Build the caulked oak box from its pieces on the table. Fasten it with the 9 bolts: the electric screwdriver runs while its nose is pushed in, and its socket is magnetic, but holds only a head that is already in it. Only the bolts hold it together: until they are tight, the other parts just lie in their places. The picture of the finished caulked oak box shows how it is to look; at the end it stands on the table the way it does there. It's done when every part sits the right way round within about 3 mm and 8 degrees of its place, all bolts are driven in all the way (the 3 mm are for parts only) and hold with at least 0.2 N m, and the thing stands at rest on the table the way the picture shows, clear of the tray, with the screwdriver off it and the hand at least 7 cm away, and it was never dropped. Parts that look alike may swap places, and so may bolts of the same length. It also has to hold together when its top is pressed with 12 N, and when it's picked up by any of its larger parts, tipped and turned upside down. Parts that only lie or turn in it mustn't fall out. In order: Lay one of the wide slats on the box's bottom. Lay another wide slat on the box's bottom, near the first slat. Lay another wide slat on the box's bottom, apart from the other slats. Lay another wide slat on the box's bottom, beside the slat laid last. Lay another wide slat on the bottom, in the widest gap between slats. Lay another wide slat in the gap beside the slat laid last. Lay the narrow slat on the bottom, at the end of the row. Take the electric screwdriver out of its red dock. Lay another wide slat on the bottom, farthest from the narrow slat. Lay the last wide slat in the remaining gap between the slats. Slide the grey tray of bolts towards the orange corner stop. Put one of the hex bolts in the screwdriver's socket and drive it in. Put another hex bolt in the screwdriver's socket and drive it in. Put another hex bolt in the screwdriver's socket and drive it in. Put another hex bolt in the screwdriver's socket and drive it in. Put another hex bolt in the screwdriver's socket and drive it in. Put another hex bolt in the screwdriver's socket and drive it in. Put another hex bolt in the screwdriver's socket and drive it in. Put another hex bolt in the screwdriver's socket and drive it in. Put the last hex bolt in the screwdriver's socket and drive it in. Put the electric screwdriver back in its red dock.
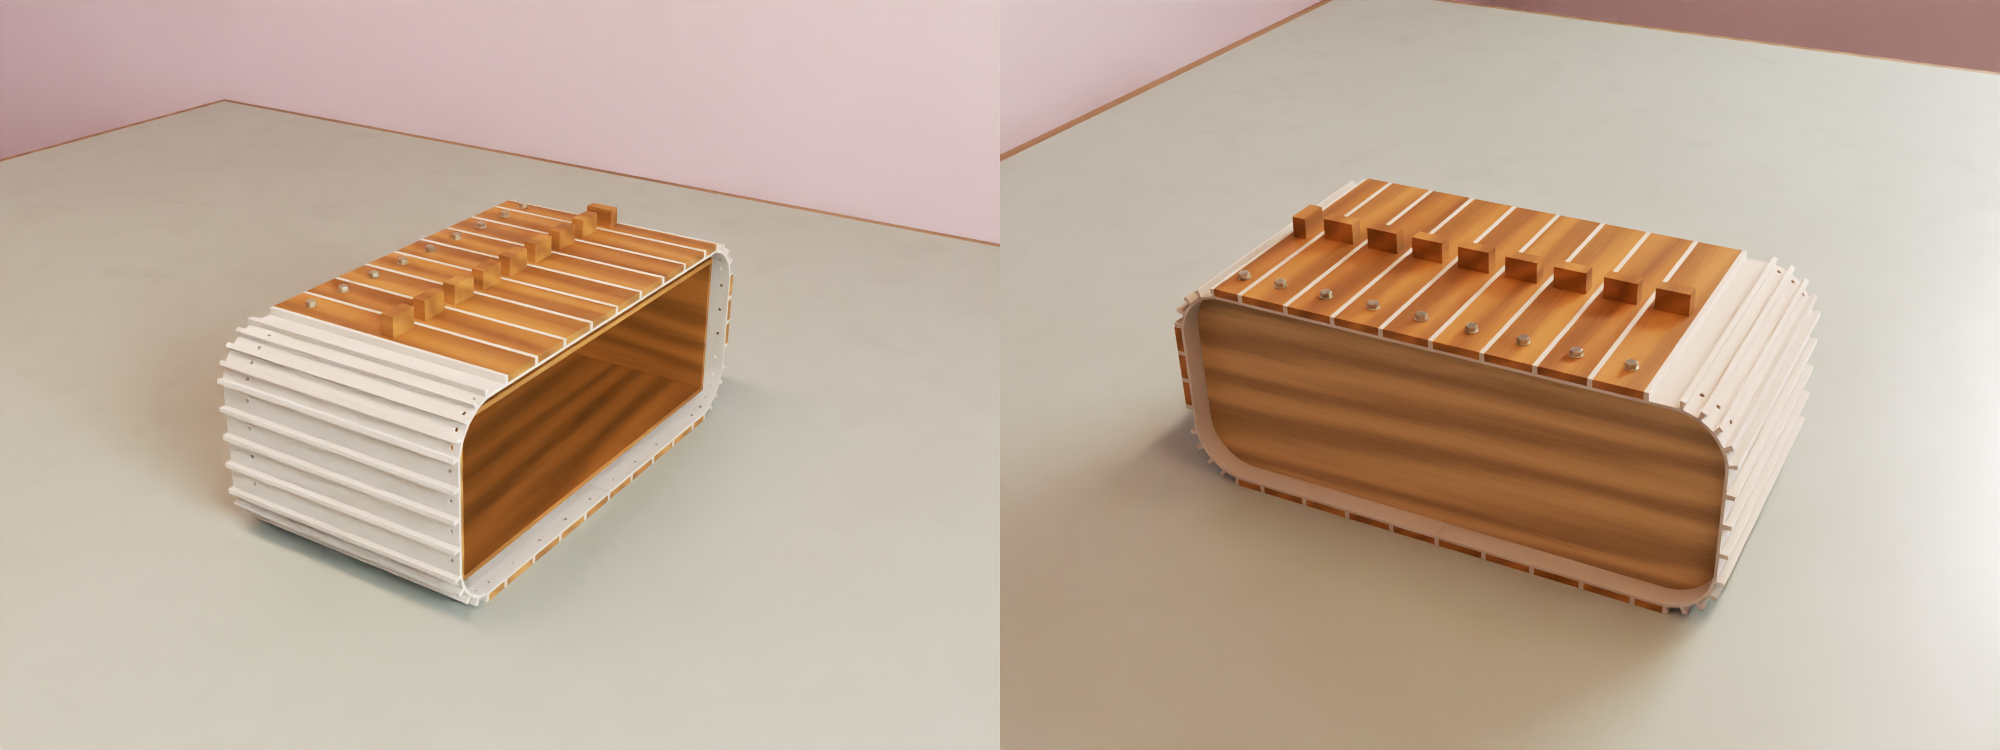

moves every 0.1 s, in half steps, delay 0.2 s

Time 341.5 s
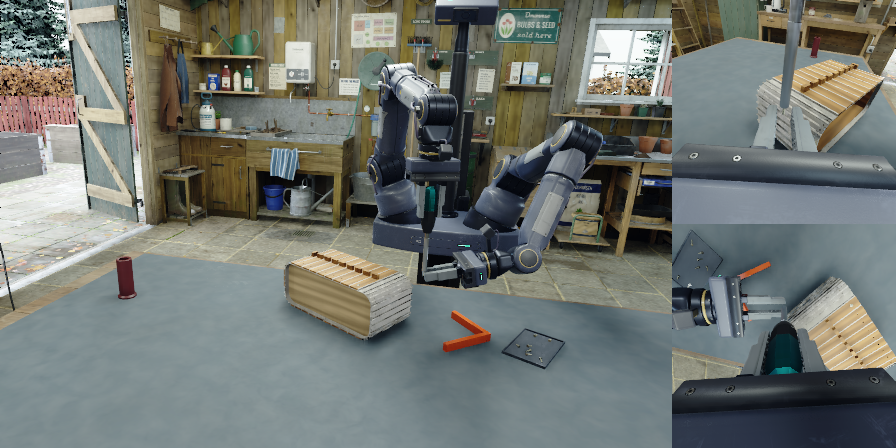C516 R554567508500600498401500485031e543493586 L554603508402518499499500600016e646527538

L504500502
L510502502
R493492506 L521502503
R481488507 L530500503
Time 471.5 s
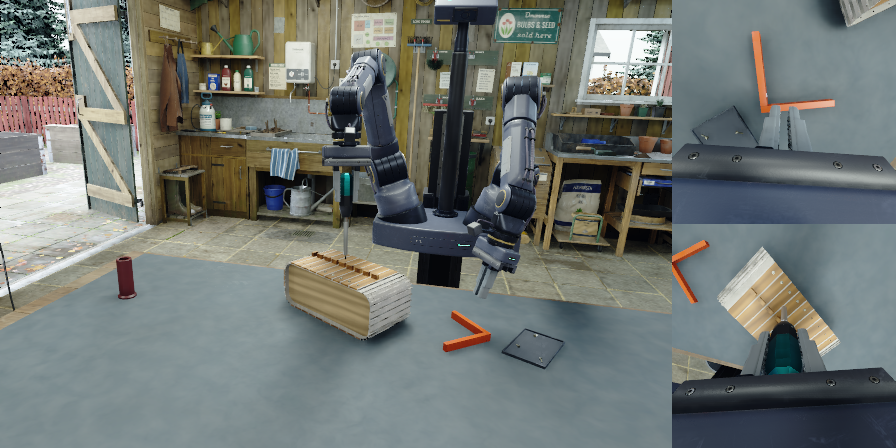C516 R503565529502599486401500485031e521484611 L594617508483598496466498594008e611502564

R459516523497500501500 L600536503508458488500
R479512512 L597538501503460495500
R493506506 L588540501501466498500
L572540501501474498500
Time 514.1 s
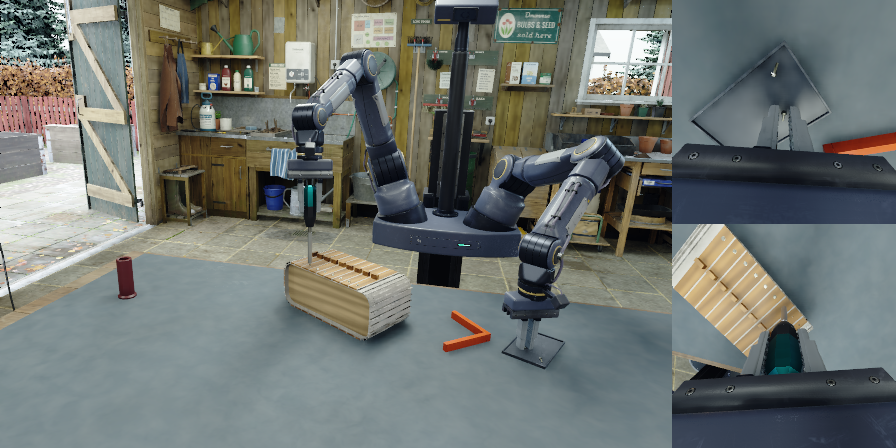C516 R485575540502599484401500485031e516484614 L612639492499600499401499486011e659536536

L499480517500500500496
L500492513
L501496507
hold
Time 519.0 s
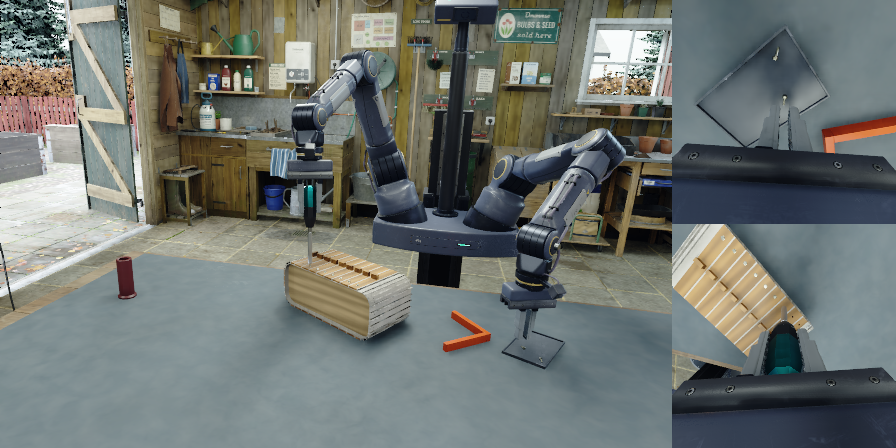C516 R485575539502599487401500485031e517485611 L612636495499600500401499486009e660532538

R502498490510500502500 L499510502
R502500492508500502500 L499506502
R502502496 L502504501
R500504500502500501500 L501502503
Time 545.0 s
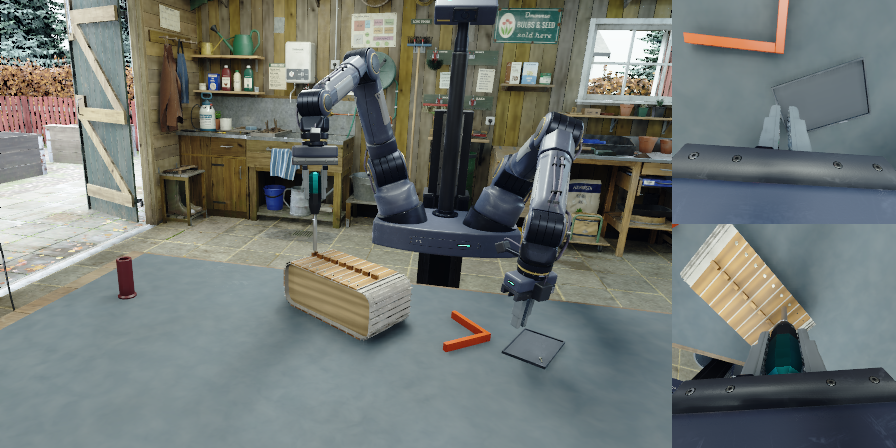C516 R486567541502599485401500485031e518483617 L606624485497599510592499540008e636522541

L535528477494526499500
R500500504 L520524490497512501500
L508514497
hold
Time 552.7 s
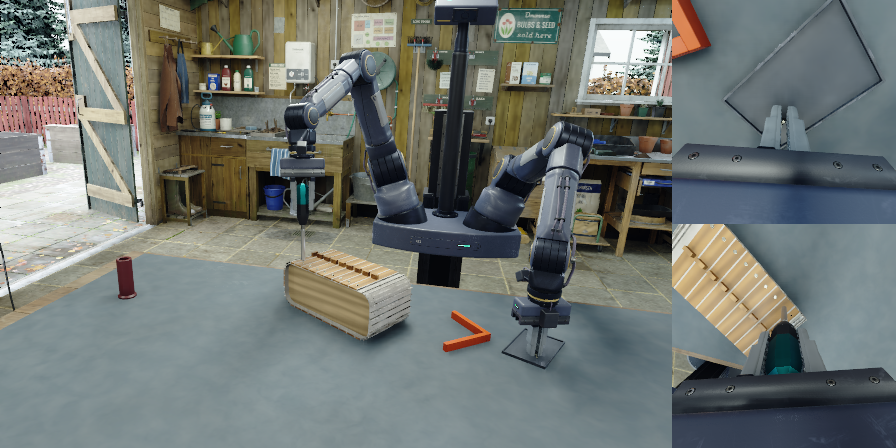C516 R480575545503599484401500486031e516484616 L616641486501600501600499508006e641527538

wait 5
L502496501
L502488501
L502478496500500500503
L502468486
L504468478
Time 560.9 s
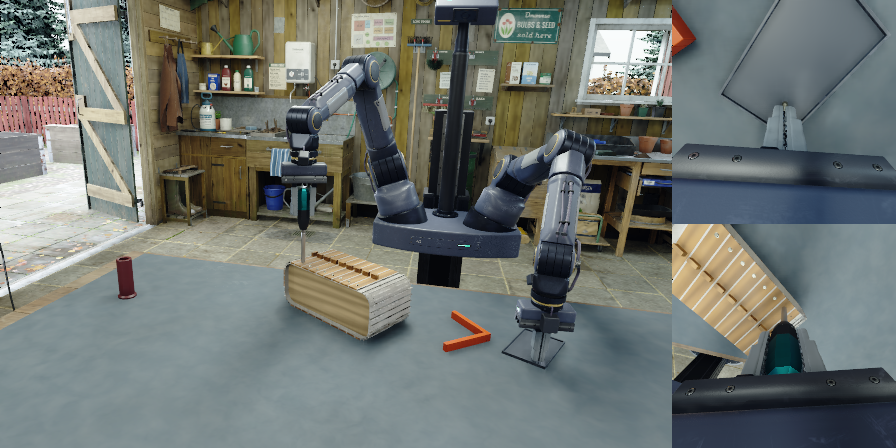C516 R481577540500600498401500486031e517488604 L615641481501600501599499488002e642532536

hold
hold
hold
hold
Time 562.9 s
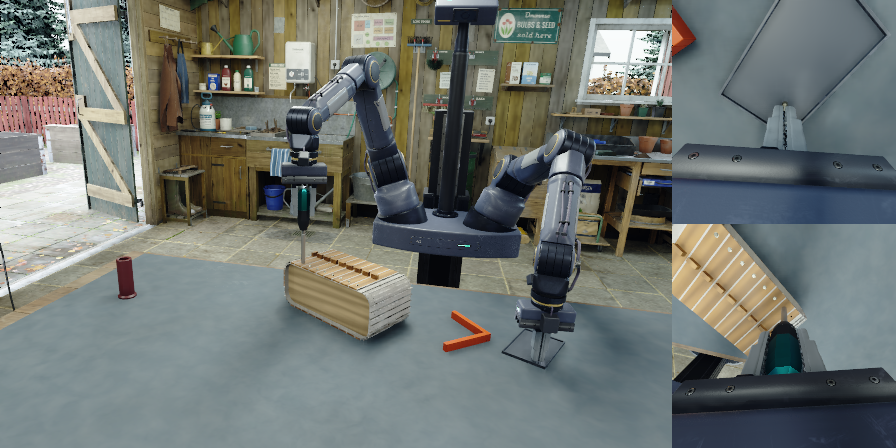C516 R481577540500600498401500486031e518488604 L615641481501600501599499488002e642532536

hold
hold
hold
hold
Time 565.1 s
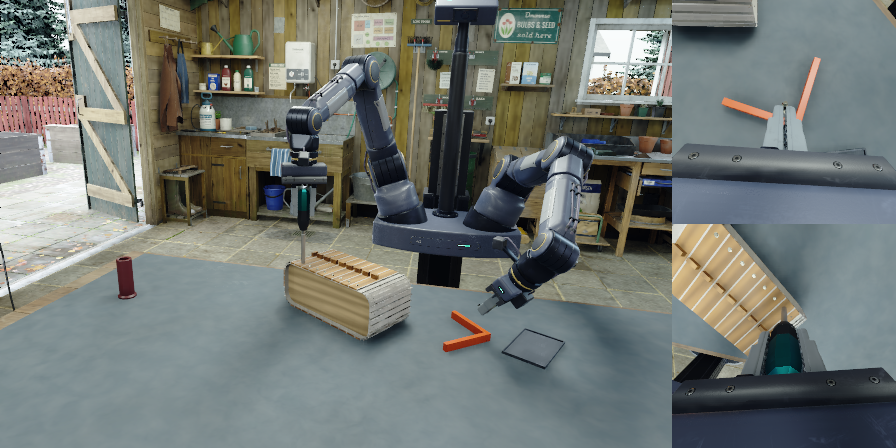C516 R481577540500600498401500486031e518488604 L586621500457576548574499568002e640536535

L435476525523442541500
L433474522519442544500
L430472523513444543500
L432472523509446542500
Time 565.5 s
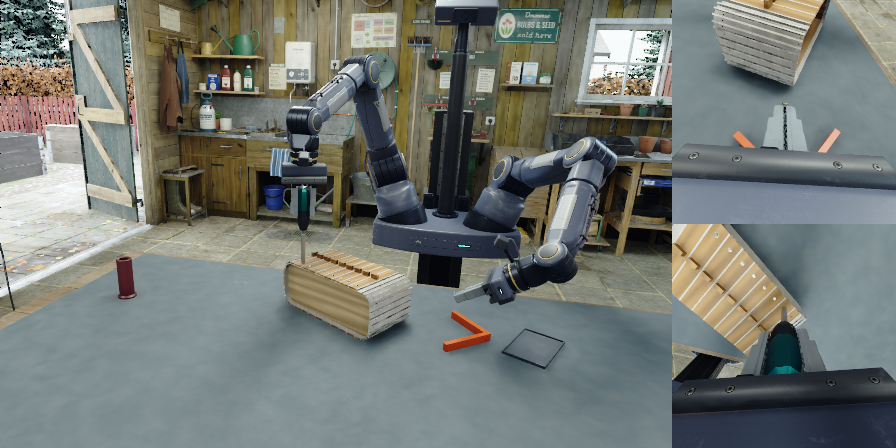C516 R481577540500600498401499486031e518488604 L572615506421550535540499592002e654536535

L440474520504454535500
L449478514501464527500
L464484510500480515500
L479490508
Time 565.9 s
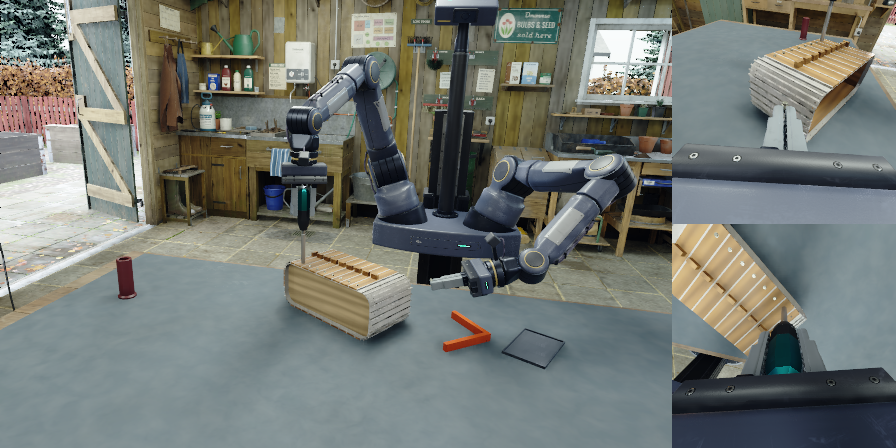C516 R481577540500600498401499486031e518488604 L558609509403523505504499600002e670546537

L489494504497498501500
hold
L501500503
L501500503500500500500
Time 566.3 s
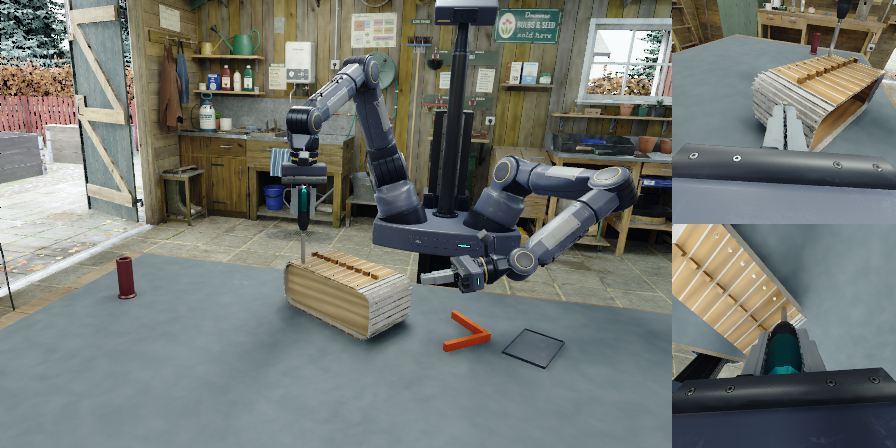C516 R481577540500600498401500486031e518488604 L554607510402519498498500600002e673554537

hold
R501502503
R501498503
hold
hold
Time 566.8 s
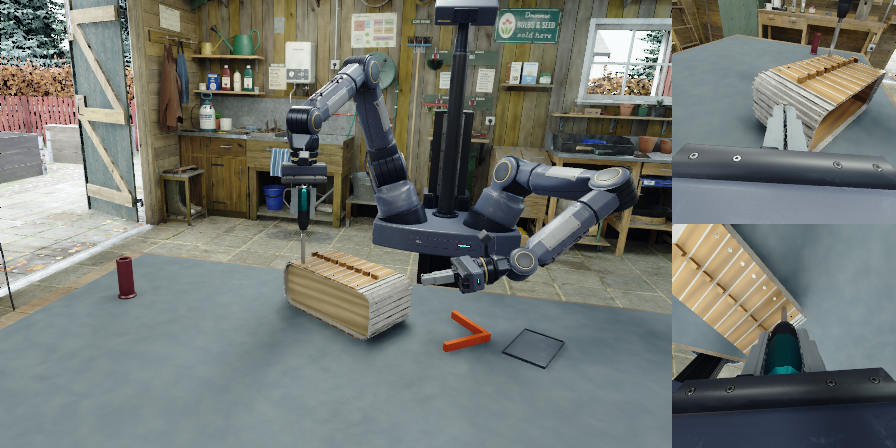C516 R481577540500600498401500486031e518488604 L554608510402518498498500600002e673554537

R502506501
R502510501
R502510501
hold
R501506503
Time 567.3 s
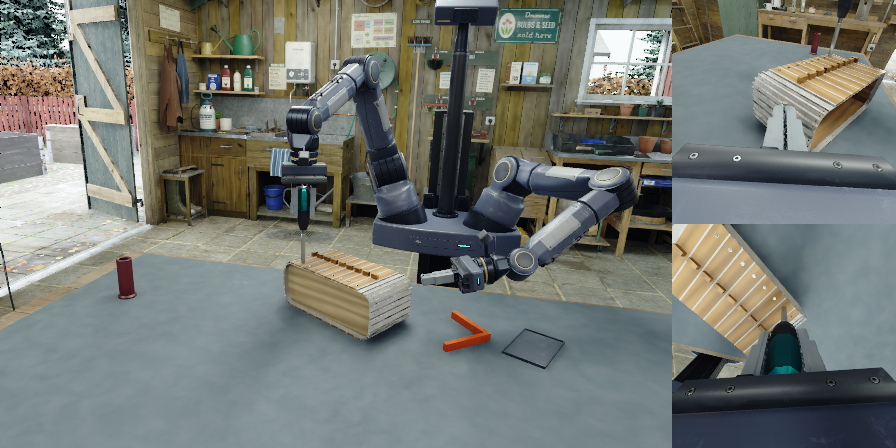C516 R481577540500600498401500486031e518488604 L554608510402519498498500600002e673554537

hold
hold
hold
hold
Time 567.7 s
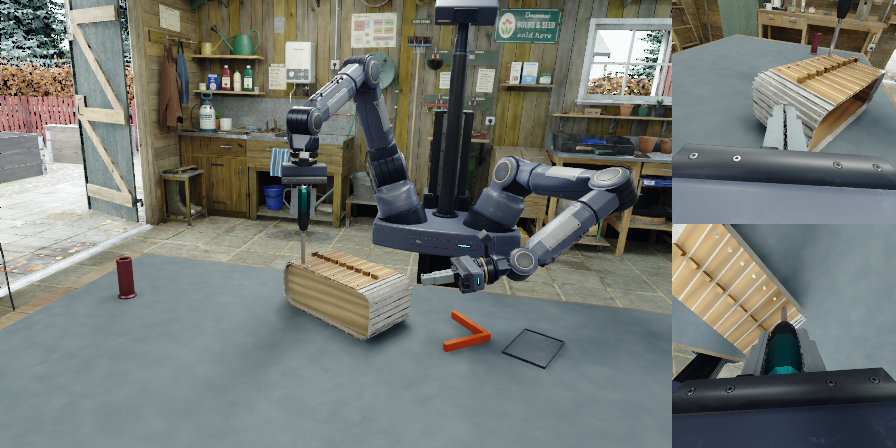C516 R481577540500600498401499486031e517488604 L554608510402519498498500600002e673554537

hold
hold
hold
hold
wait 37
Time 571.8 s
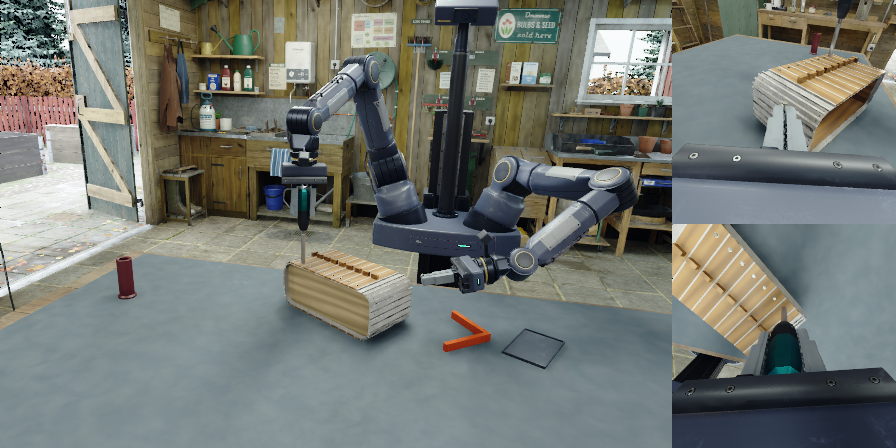C516 R481577540500600498401499486031e517488604 L554608510402519498498500600002e673554537

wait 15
R502504501
R504498502e505496494
R507496499500500504500
R518498495505500513500
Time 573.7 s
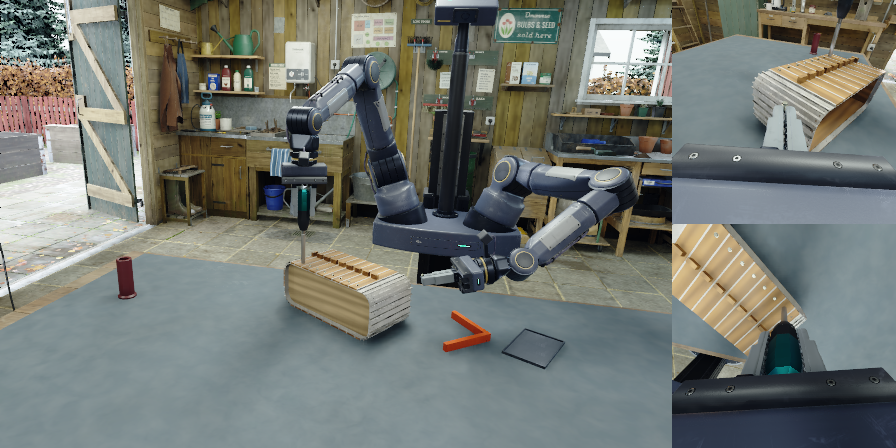C516 R481577540500600498401499486031e518488604 L554608510402519498498500600002e673554537

R527500490508500521500
R532502488510500527500
R533504487512500527500
R535508487512500527500
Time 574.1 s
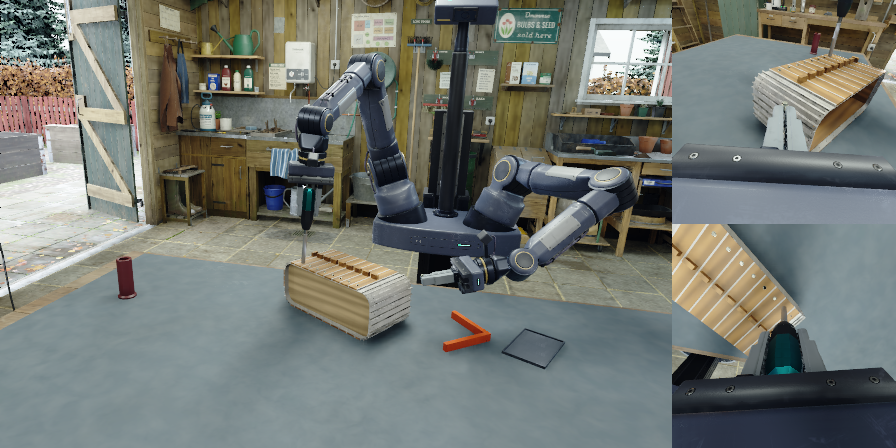C516 R484576538490599502402490486031e523487602 L554608510402519498498500600002e673554537

R533508487512500527500
R529508489511500525500
R524504491508498521500
R518492495505498513500
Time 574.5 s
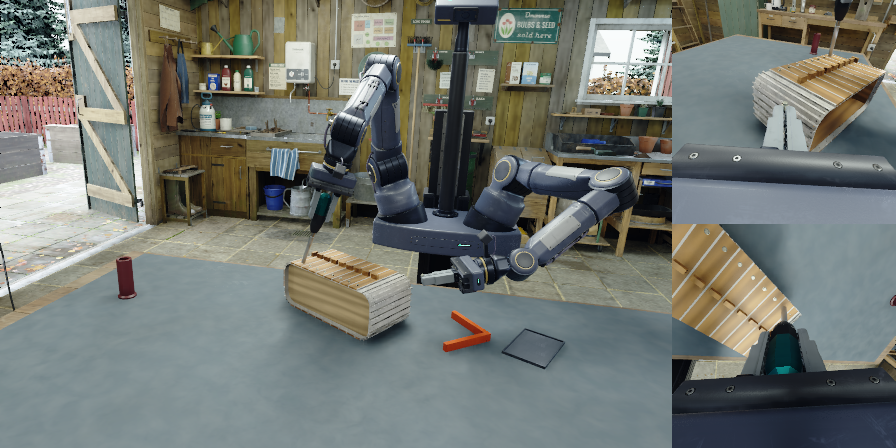C516 R492578535468594512406470484031e534488595 L554608510402519498498500600002e673554537

R519478493501500503500
R533462487497502496500
R557456476495502491500
R582458465494500484500
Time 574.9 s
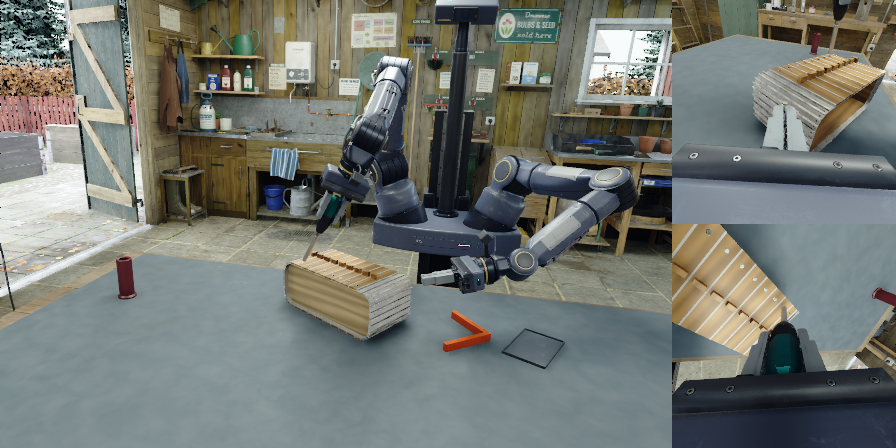C516 R496577533459590515409462482031e540489592 L554608510402519498498500600002e673554537

R596466461492500479500
R601474459490502478500
R601482459489502475500
R607484455488500473500
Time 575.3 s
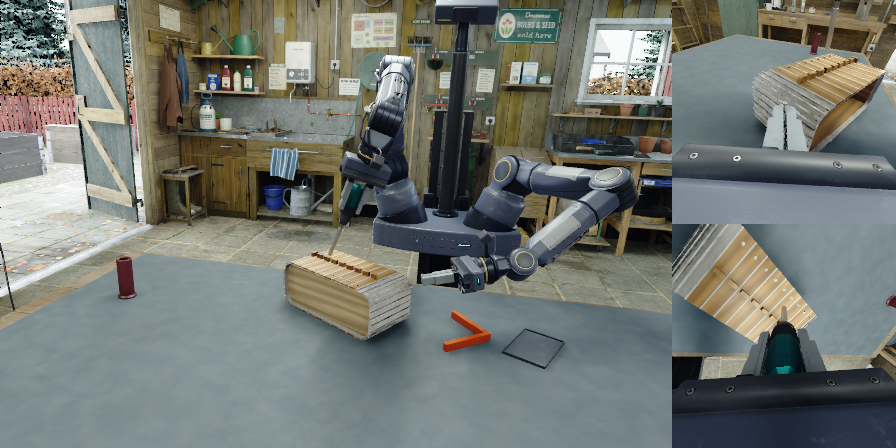C516 R512569526469594511406471484031e542488593 L554608510402519498498500600002e673554537

R604484456488498474500
R604486458487498476500e521512483
R597492461488500479500
R583498468492500485500
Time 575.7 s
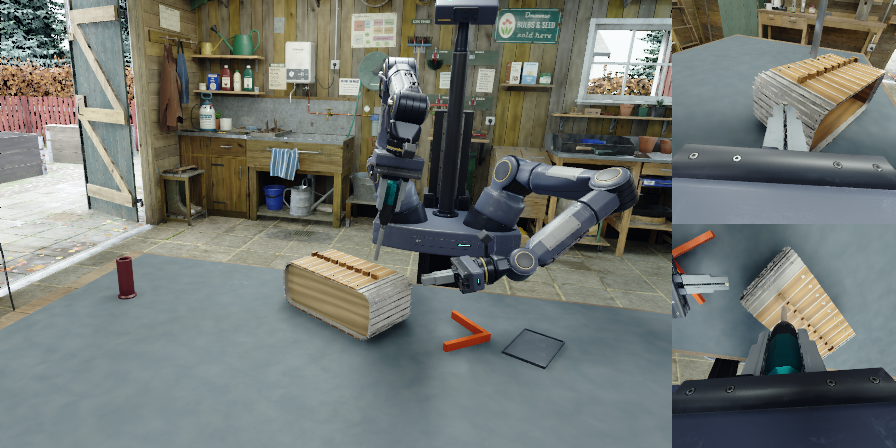C516 R534565516487599504402488486031e544489591 L554608510402519498498500600002e673554537

R562504476494498489500
R535510486
R513512495
hold
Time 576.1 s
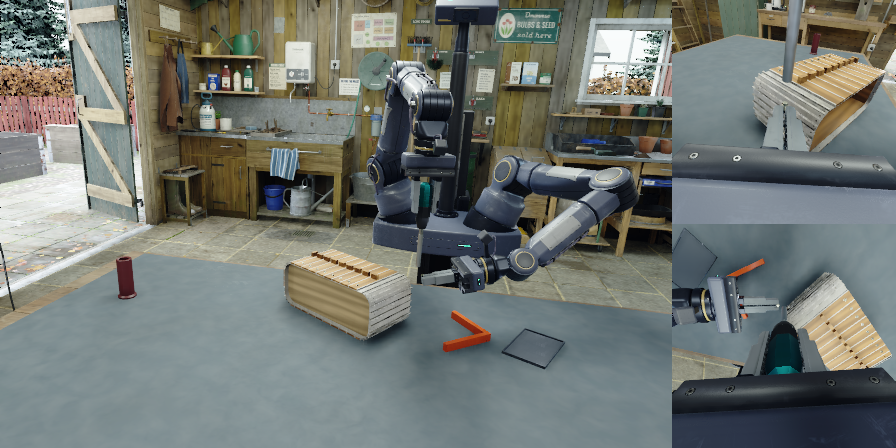C516 R552565509499600498401499486031e549492588 L554608510402518498498500600002e673554537

hold
hold
hold
hold
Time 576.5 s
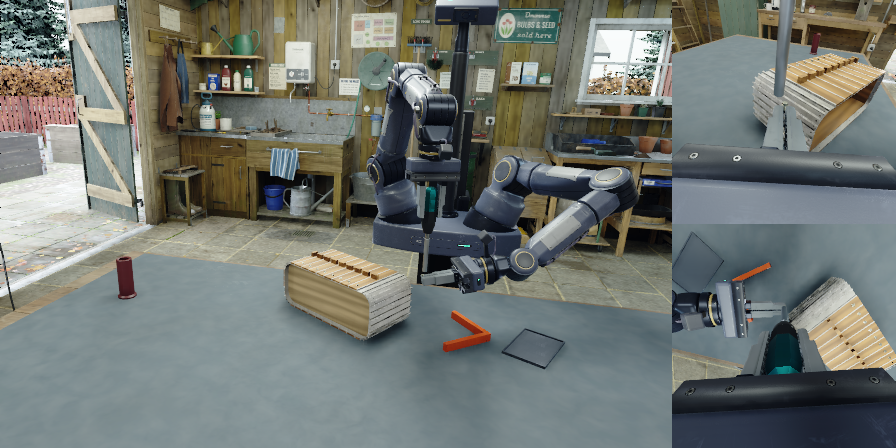C516 R554567508500600497401500486031e549493587 L554608510402519498498500600002e673554537

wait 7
L500498500496500500500
L503494493485500500500
L506488487474500499500
L504486491472500498500
L502484496476500500500
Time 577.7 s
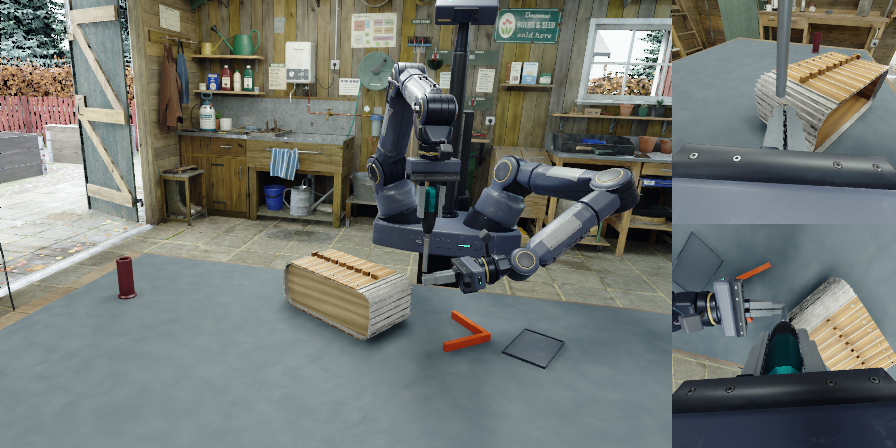C516 R554567508500600497401500486031e549493587 L554607509402519497498507600002e674555537

L500488500
L499490502
L497492501
L498492499
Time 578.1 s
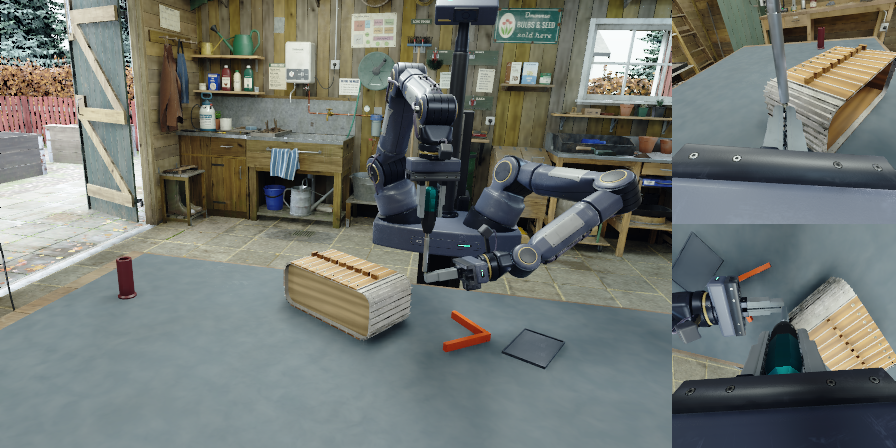C516 R554567508500600497401500486031e549493587 L555605507402518494498521598002e676555538

L498494499502500501500
R500502504501494498500 L498494499506500501500
R500502504501478498500 L498496504516500503500
R498502504503456499500 L497496505523500502500
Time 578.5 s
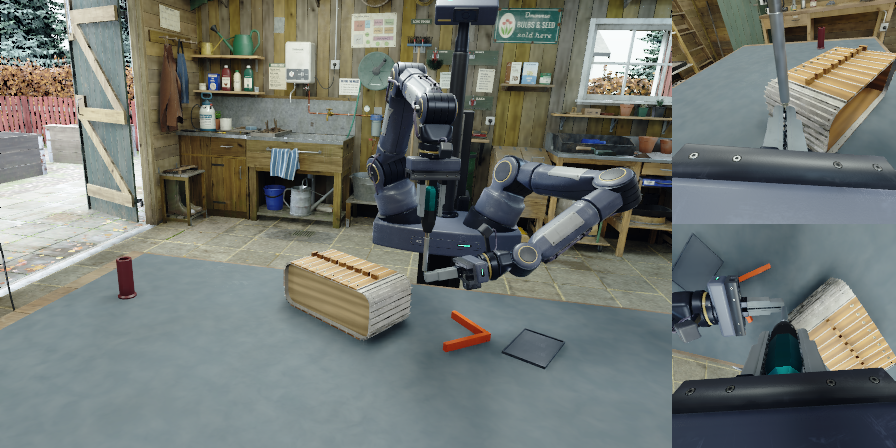C516 R554567508500600497401499485031e549492587 L555604507402519495498519598002e676554538

R498502504502436501500 L497496505523500502500
R500502504500420500500 L497496505520500500500
R500502504500414500500 L500496504511500501500
R500500504502410501500 L500496504504500502500
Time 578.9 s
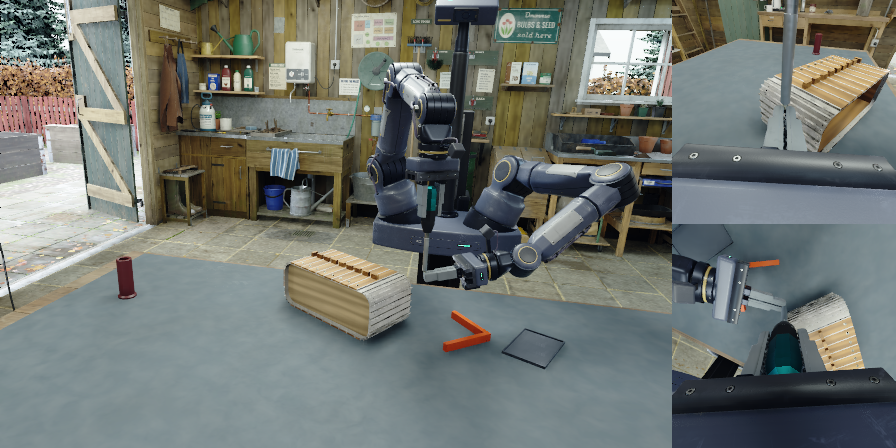C516 R554567508501600497413499451031e547493587 L554604508402519498498503600001e673551537

R498500504502412501500
R498500504500414500500
R498498504500428500500
R500496504500458500500
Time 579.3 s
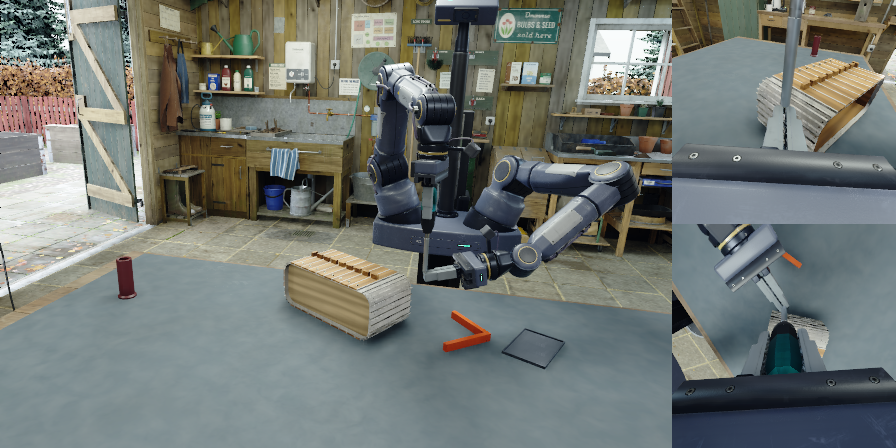C516 R555567508503600498462500408031e541494586 L554604508402518498498500600001e673550537

R501496503502512501500
R501496503502562501500e522498499
R499498502500588500500
R498498504500598500500
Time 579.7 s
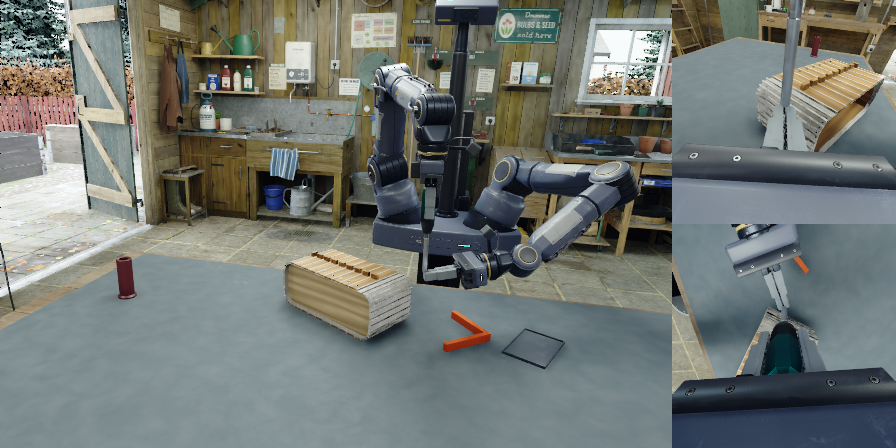C516 R555567508503600499474500404031e539494585 L554604508402518498498500600002e673550537

R499496502502598501500
R499496502502596501500
R499496502500592500500
R498496504500578500500 L499498502
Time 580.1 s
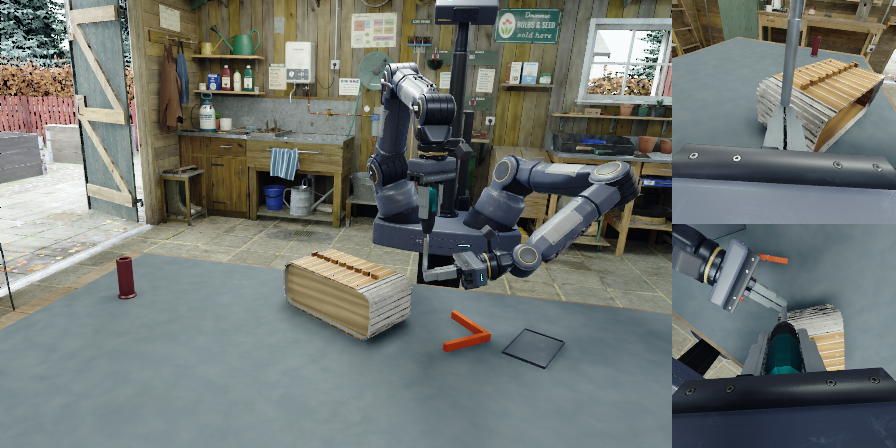C516 R554567508501600498417500444031e544493586 L554604508402518498498500600001e673550537

R499496502500542500500
R499498502 L499498502
hold
L498496504
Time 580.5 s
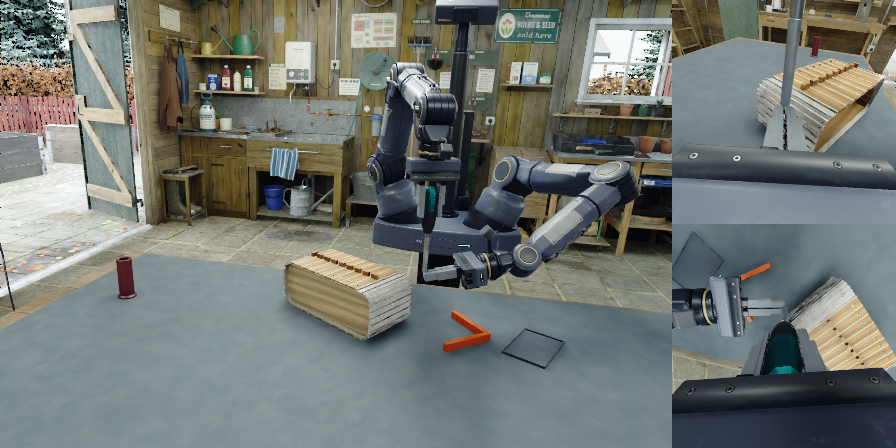C516 R554567508500600498401500486031e548493587 L554604508402518498498500600002e673550537

hold
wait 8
L499498502500500500514
L499498502500500500508
hold
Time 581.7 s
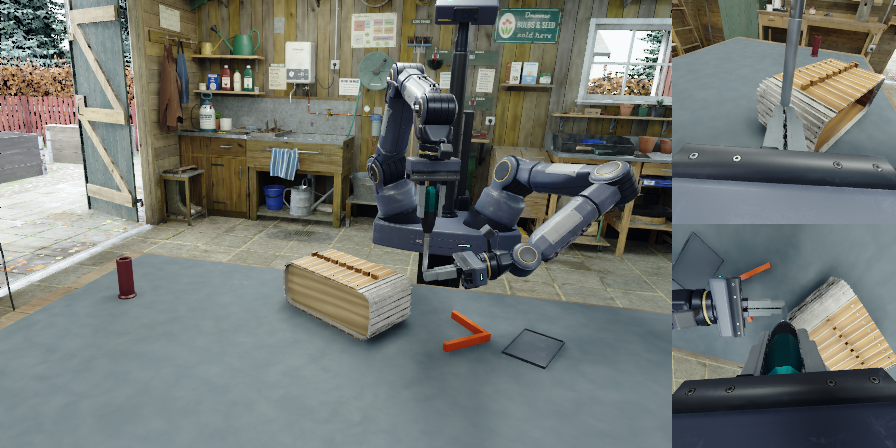C516 R554567508500600498401500485031e548493587 L554604508402519498498500600002e673550537

hold
hold
L501500503
L503500504
L509502504
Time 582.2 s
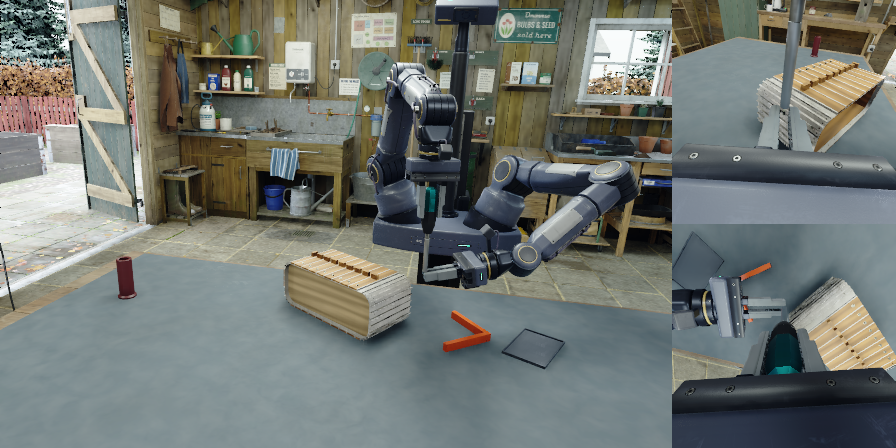C516 R554567508500600498401500485031e548493587 L554604508402519498498500600009e673550537

R497492505 L516502503
R492482507 L527502504
R475474515 L540496503502502496500
R450470527498502499500e481482526 L558486507500506491500
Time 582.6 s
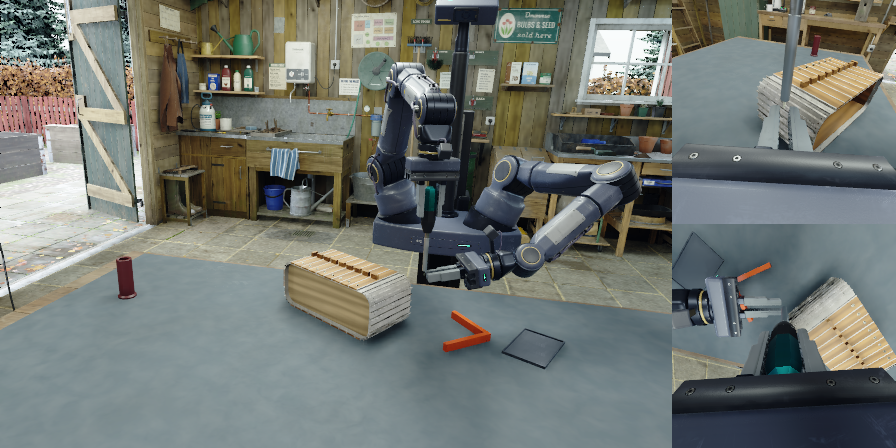C516 R554566508500600498401500485031e548492587 L557604508402519498498500600009e674550538

R427474539496502500500 L575480510500510482500
R414478548496500500500 L584478513499516469500
R407486552496500500500 L584476513497522459520
R401494551496500500500 L588476510495524454500
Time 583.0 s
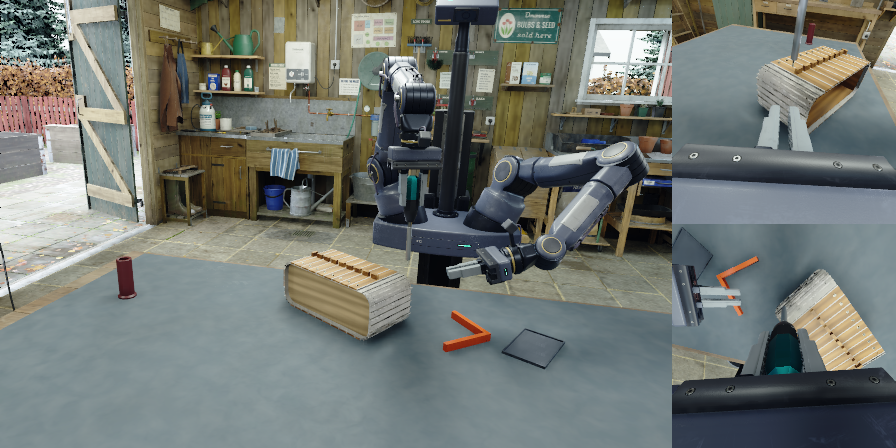C516 R542561514500600495401500486031e544488593 L571602510404528503503500600009e678539542

R407500549496500498500 L586478509493526453500
R407504549496500500500 L584478508492526452500e465426537
R406506551494500499500 L586478509490528451500
R406508555494500499500 L588478510486528449500
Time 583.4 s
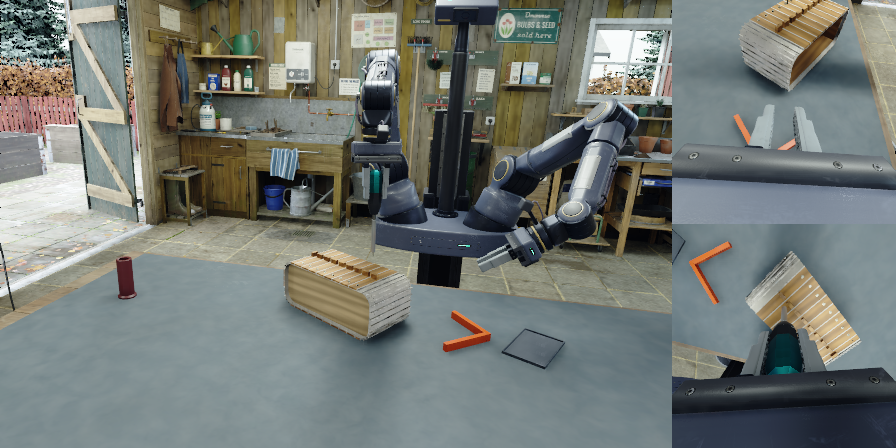C516 R522561524501600492401500486031e533484604 L590598512420558517521500598029e672514551

R409508553494500499500 L584476508483528452500
R408508550496500500500 L587476507481528451500
R408510550496500500500 L591476505480526453500
R411516549496500500500 L593474504477526454500
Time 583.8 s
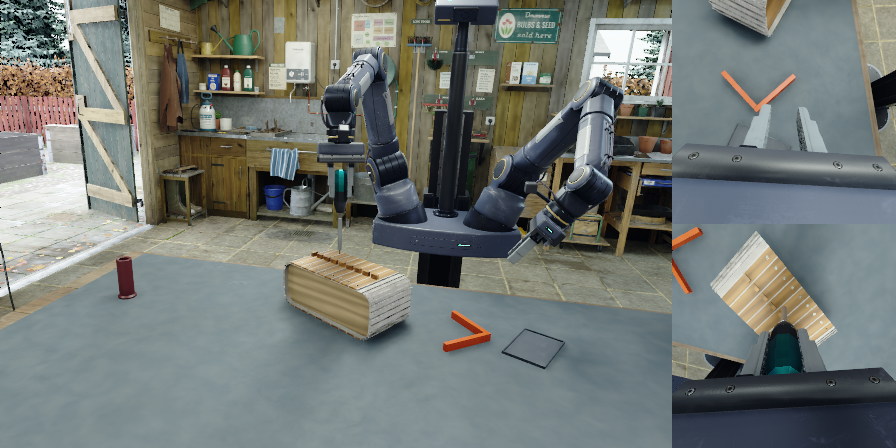C516 R502563535502599487401500486031e524482614 L609593513450584522539499592029e666501560

R419518546496500500500 L596472503476526458500
R429516540 L598468502477526460500
R449514529498500499500 L591470503478522468500
R469514519 L581472502481518474500
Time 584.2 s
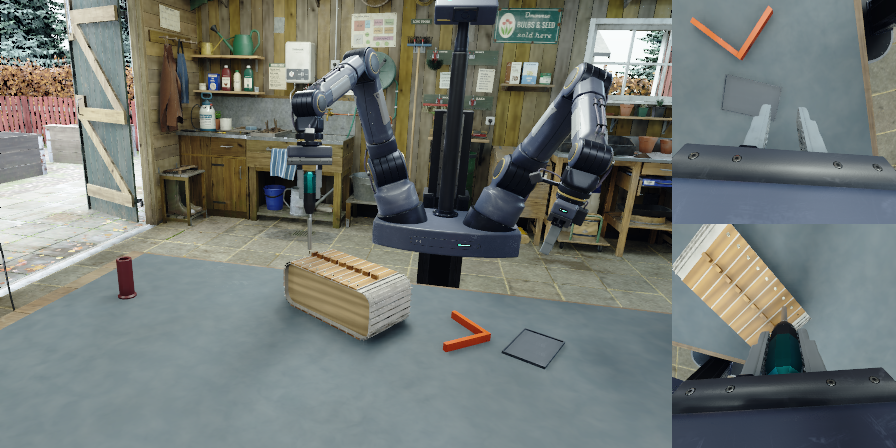C516 R483567545502599484401500486031e518482619 L629587513483598512555499583029e663492570

R486510511 L563478503487512481500
L540486503493506490500
R501500503 L522492501
L510496502
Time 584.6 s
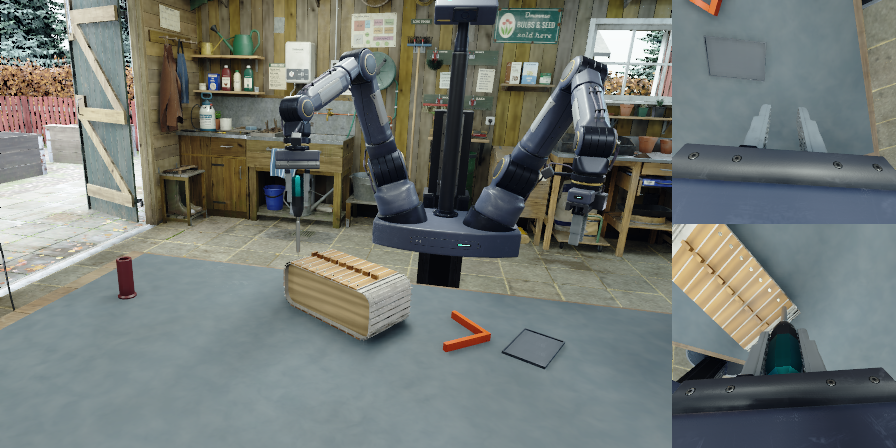C516 R477570548502599484401500486031e516483618 L644582514500600502564498577029e665487580

hold
hold
hold
hold
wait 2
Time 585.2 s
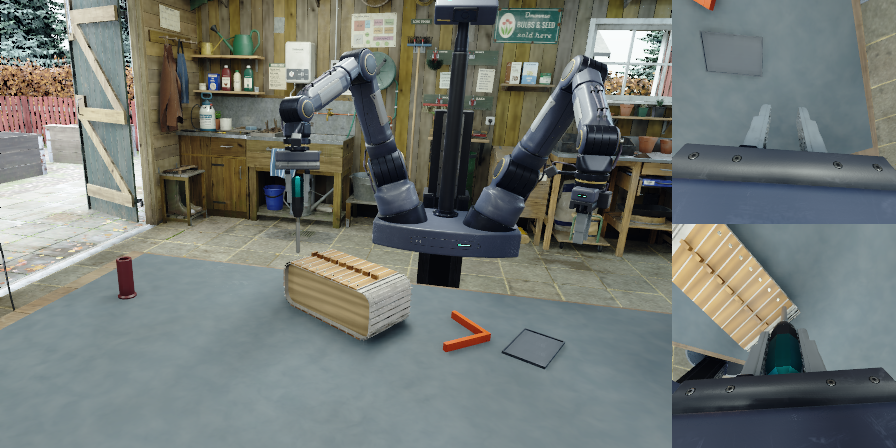C516 R477571548502599484401500486031e516483618 L646582514501600502564498576029e666487581

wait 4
R501500503
R501504503
R499506502
R499506502
R499506502
R501504503
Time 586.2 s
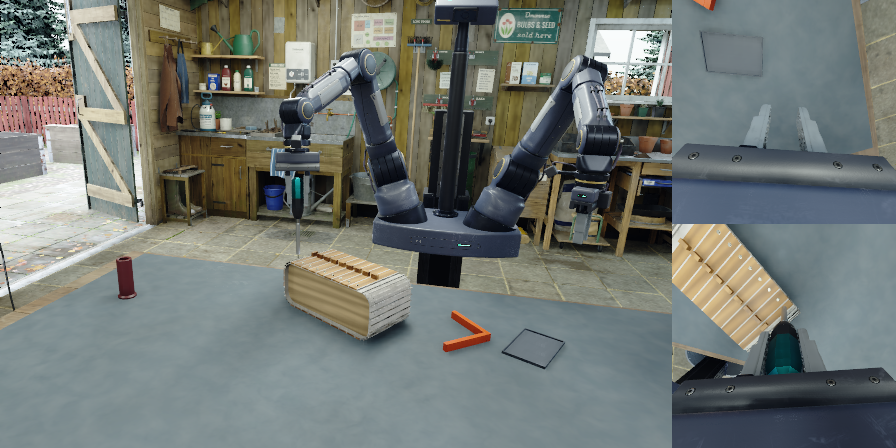C516 R477572548502599484401500486031e516483618 L646582514501600502564498576029e666487581

R501502503
R501500503
R500500504
hold
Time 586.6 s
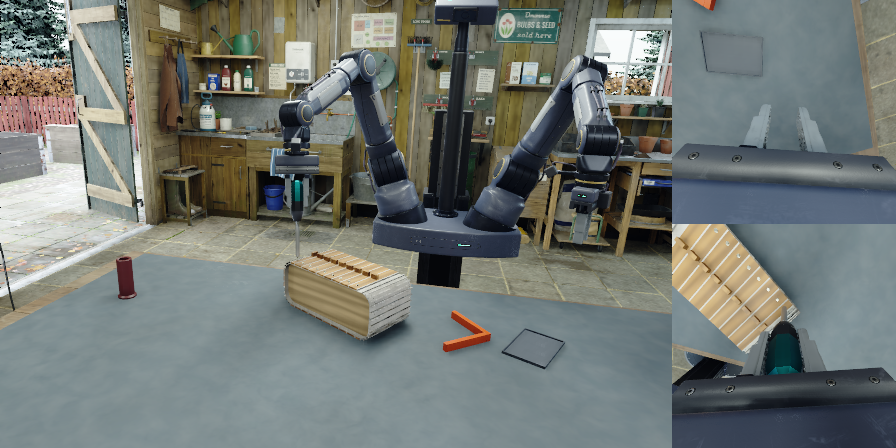C516 R476574548502599484401500486031e516483617 L646582514501600502564498576029e666487581

R500498504
R500498504
R500498504
R499496506
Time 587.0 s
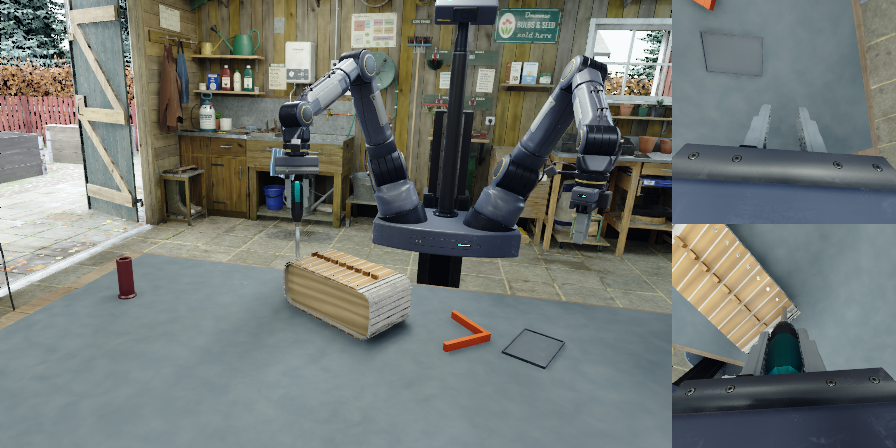C516 R476574549502599484401500486031e516483617 L646582514501600502564498576029e666487581

R500498504
hold
R502500501
R502500501
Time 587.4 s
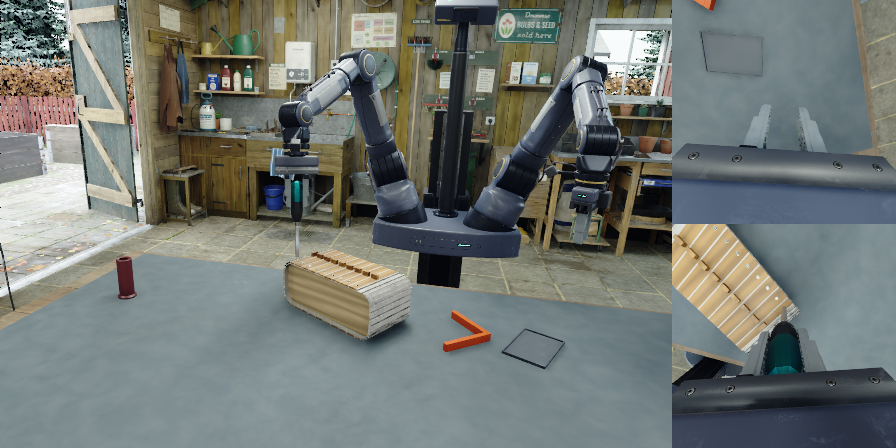C516 R476574549503599483401500486031e515483618 L646582514501600502564498576029e666487581

hold
hold
hold
hold
hold
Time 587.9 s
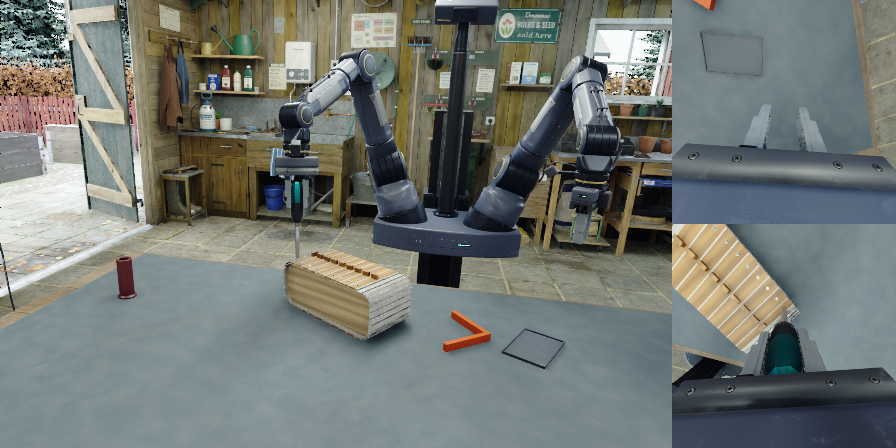C516 R476575549502599484401500486031e516484617 L646582514501600502564498576029e666487581

R500498500
R502498496504500502500
R502496492506500501500e510504474
R503496488510500502500 L502500501
R504498486510500502500
R503500488510500502500
